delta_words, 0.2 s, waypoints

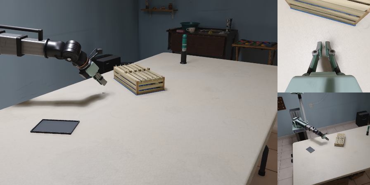R -179 388 1200, 47 75 47, 71 0 -70, 11. Base. Camera 449, 0 35 94, 100 1 0

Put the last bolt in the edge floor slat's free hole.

R left 3 up 6 near 3 tipaway 7 tipright 7 B500500500
